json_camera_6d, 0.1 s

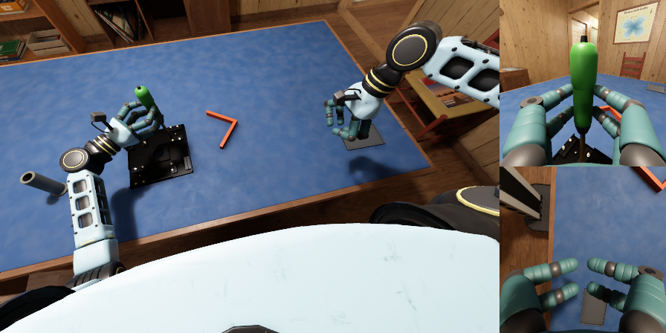R 225 -95 512, -25 50 83, -32 -85 41, 9, tips 19 -13 109, 19 13 109, -19 13 109, -19 -13 109. L -286 -164 563, 62 -71 33, 78 56 -27, 22, tips 19 20 130, 19 -18 130, -19 -18 130, -19 20 131. Base. Camera 1369, 0 -44 -90
{"right": {"position": [0.225, -0.095, 0.512], "rotation": [-0.913, 0.168, -0.372, -0.325, -0.850, 0.415], "gripper": 0.009, "thumb": [0.019, -0.013, 0.109], "index": [0.019, 0.013, 0.109], "middle": [-0.019, 0.013, 0.109], "ring": [-0.019, -0.013, 0.109]}, "left": {"position": [-0.286, -0.164, 0.563], "rotation": [-0.013, -0.428, -0.904, 0.784, 0.556, -0.275], "gripper": 0.022, "thumb": [0.019, 0.020, 0.130], "index": [0.019, -0.018, 0.130], "middle": [-0.019, -0.018, 0.130], "ring": [-0.019, 0.020, 0.131]}, "base": [0.000, 0.000, 0.000]}

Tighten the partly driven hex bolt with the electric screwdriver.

{"right": {"position": [0.225, -0.095, 0.512], "rotation": [-0.913, 0.168, -0.372, -0.325, -0.850, 0.415], "gripper": 0.009, "thumb": [0.019, -0.012, 0.109], "index": [0.019, 0.012, 0.109], "middle": [-0.019, 0.013, 0.109], "ring": [-0.019, -0.013, 0.109]}, "left": {"position": [-0.286, -0.162, 0.563], "rotation": [-0.013, -0.427, -0.904, 0.784, 0.556, -0.274], "gripper": 0.007, "thumb": [0.018, -0.008, 0.117], "index": [0.018, 0.021, 0.106], "middle": [-0.020, 0.021, 0.104], "ring": [-0.020, -0.022, 0.103]}, "base": [0.000, 0.000, 0.000]}
